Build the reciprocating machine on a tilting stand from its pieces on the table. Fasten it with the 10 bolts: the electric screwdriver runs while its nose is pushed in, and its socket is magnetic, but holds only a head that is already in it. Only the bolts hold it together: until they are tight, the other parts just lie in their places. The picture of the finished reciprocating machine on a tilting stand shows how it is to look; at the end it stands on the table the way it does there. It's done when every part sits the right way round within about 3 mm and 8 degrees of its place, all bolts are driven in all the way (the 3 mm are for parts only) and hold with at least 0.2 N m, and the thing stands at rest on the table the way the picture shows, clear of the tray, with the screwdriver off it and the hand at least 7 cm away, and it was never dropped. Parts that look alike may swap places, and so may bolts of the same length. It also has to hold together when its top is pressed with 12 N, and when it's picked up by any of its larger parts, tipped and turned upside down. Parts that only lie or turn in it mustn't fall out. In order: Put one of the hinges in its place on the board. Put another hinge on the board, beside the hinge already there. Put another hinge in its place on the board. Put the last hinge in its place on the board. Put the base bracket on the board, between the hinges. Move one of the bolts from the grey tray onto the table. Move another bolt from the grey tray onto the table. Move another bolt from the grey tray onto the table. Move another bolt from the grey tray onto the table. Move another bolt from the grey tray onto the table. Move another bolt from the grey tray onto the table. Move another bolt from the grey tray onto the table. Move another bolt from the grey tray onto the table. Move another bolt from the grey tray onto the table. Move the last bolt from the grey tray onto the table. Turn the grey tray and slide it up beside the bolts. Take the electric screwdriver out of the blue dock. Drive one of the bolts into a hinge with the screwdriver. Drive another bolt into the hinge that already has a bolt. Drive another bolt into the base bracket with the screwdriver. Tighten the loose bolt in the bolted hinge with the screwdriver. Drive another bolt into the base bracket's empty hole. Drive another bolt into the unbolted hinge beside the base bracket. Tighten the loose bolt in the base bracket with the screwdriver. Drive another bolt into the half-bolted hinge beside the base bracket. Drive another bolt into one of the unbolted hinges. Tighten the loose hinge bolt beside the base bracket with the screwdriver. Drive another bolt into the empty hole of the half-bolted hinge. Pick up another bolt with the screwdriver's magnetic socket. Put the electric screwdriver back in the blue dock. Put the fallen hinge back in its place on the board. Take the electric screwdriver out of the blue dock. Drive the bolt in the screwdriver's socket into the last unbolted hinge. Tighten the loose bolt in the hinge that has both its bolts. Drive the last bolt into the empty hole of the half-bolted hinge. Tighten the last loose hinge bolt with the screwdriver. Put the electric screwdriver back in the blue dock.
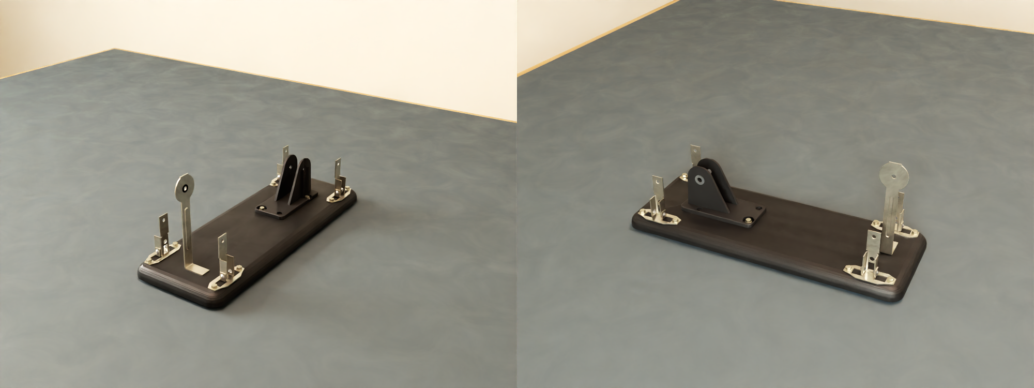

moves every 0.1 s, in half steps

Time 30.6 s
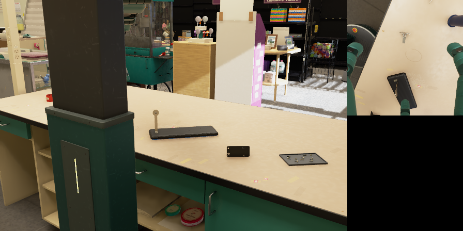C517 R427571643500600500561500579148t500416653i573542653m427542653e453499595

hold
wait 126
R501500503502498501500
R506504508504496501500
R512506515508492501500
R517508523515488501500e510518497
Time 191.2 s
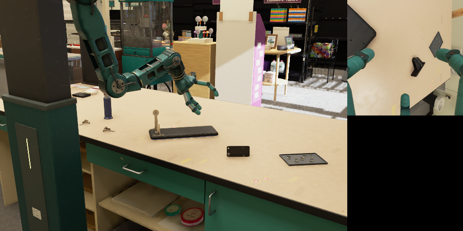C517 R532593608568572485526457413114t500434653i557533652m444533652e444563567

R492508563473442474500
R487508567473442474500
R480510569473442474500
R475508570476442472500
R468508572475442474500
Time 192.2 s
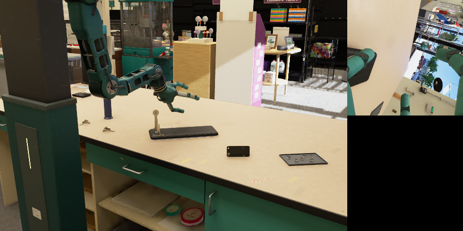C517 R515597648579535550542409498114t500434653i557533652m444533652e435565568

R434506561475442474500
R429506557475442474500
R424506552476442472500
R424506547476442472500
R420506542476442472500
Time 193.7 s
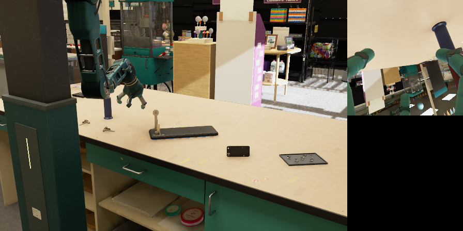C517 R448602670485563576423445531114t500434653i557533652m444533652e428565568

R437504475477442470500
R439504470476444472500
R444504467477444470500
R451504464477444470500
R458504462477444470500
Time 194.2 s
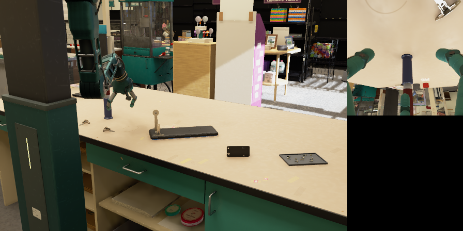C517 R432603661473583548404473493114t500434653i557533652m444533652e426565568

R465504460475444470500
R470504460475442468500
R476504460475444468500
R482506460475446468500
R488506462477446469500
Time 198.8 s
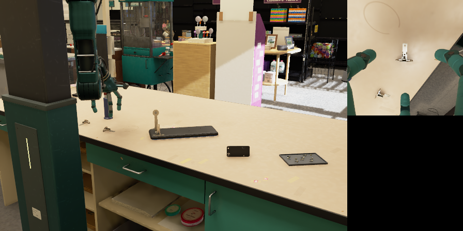C517 R424610642499600501433500426105t500440653i553531652m447531652e423566565

R488512504i489494500m511494500
R489512502500502500500t500504500i489494500m511494500
R489512502t500503500i489494500m511494500
R489514502500502500500t500505500i490494500m510494500
R490512503500502500500t500509500i490494500m510494500
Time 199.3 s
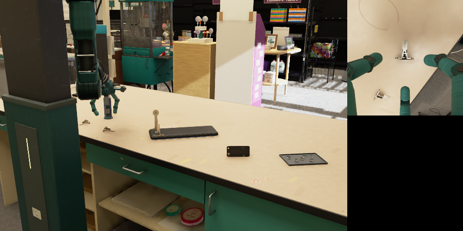C517 R421613643500600500432500427074t500449652i537521652m463521652e422566566

R490512505500502500500t500512500i490494500m510494500
R490512505500502500500t500512500i490494500m510494500
R488512504500502500500t500512500i490494500m510494500
R489512502500502500500t500511500i491495500m509495500
R490512503500502500500t500511500i496498500m504498500
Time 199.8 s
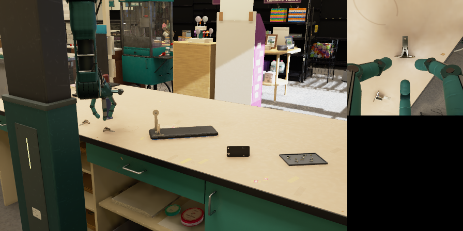C517 R418616644500600500431500428040t500467652i523513653m477513652e421565567

R491512501500502500500t500509500i498499500m502499500
R491510501500502500500t500507498i490494496m510494496
Rt500514494i478487489m522487489
R497502501t500520490i471483482m529483482
Rt500515493i481489488m519489488
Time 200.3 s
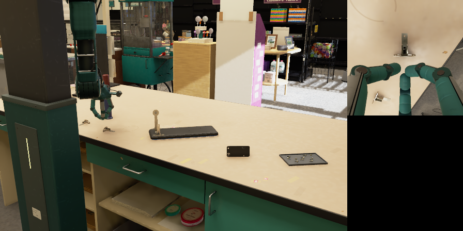C517 R416618644500600500430500429001t500487647i506503646m494503645e421565568

R500500500t500492506i513508507m487508507
hold
Rt500489506
hold
hold
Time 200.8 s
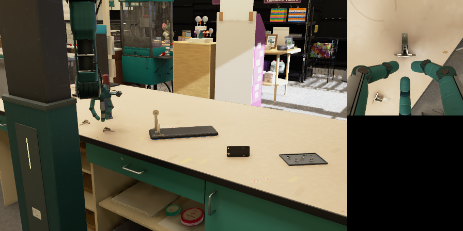C517 R416618644500600500430500429026t500478652i518511652m482511652e421565568

hold
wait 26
R500512500
R500526500
R500534500
R500536500
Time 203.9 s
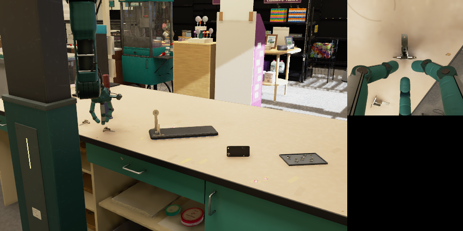C517 R416622644500600500430500429027t500478652i519511652m481511652e421565568

R500530500
R500522500
R500514500
hold
R497506501
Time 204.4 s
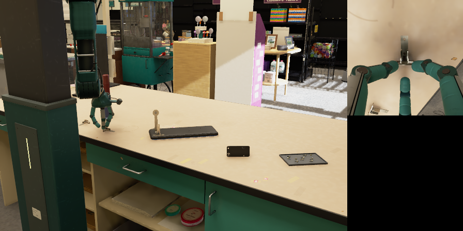C517 R416628644500600500430500429027t500478652i519511652m481511652e421565568

R495506502
R493506502
R493508502
R493508502
R492504504
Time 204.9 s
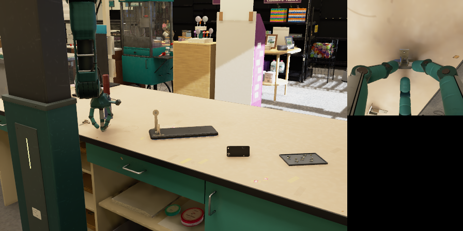C517 R415629645500600500430500429027t500478652i519511653m481511652e420565569

R493502502
R494504500
R494506500
R493506502
R495506502
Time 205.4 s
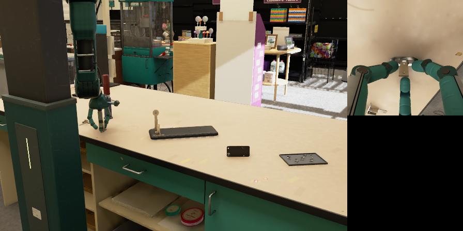C517 R413630645500600500430500429027t500478652i519511653m481511652e419565570

R496506501
R497504501
hold
R500500500
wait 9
R500498500
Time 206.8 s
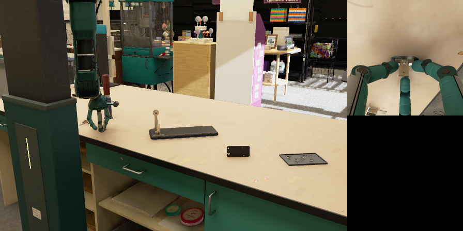C517 R412631646500600500430500429027t500478652i519511653m481511652e419565570

R500484500
R502464501
R509446499
R517438495
R522448493
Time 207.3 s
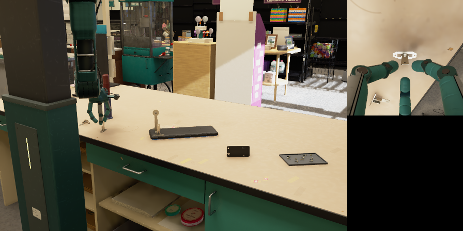C517 R414621645500600501430500429027t500478652i519511653m481511652e420565569

R526466492
R518482496
R507494498
hold
hold
hold
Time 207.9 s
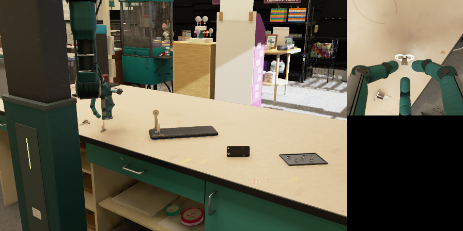C517 R417616644500600500430500429027t500478652i519511653m481511652e421565568

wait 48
R500502500
R500514500500502500500
R502524501
R502530501
R500532500500502500500
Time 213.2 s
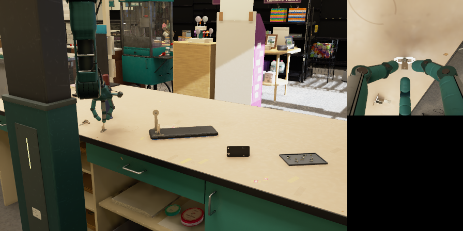C517 R418620644500600500429500429027t500478652i519511653m481511652e421565568

R500528500
R500518500500500500500
hold
R500502500
Ri499500500
Rt500505500i496497500m504498500
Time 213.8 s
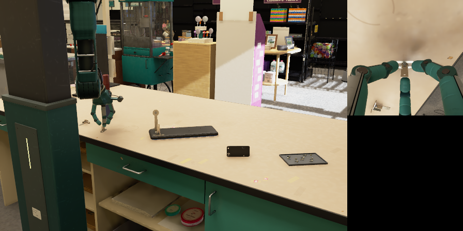C517 R418625644500600500429500430027t500478652i519511653m481511652e421565568

hold
Rt500505500i495497500m504498500
Rt500505500i495497500m504497500
Rt500505500i495497500m504498500
Rt500505500i495497500m504497500
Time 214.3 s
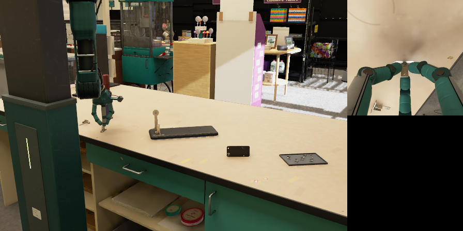C517 R418624644500600500429500430013t500486653i512507653m487508653e421565568

Rt500505500i495497500m505497500
Rt500505500i495497500
Rt500505500i495497500m505497500
Rt500505500i495497500m501499500
Rt500502499i496498498m504498498
